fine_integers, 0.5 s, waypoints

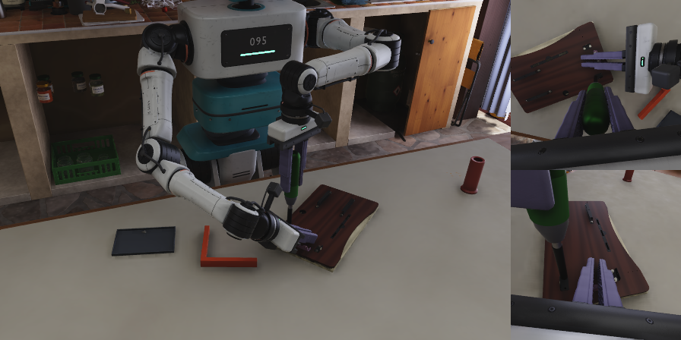R 500 -17 32, -21 79 -57, 97 26 0, 8. L 456 -51 170, 0 0 -100, 34 -94 0, 32. Base. Camera 1269 -531 774, -77 37 -52, 42 91 2
50035,-1664,3174,-13851,-18043,-7257,818,45567,-5073,16984,30929,5485,70,3231,0,0,0

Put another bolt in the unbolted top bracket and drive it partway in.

49967,-1735,2877,-13894,-18068,-7190,909,45583,-5069,16853,30934,5492,59,35,0,12,5
